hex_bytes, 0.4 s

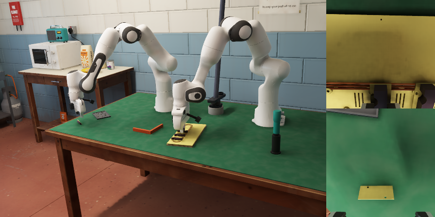R -589 660 2061, 1 100 0, 52 -1 -85, 80. L 63 695 1763, 0 100 0, -33 0 -94, 12. Camera 729, -2 30 95, 100 7 0

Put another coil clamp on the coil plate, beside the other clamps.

7D77B492D8088147E50007FF800800800800800FFF
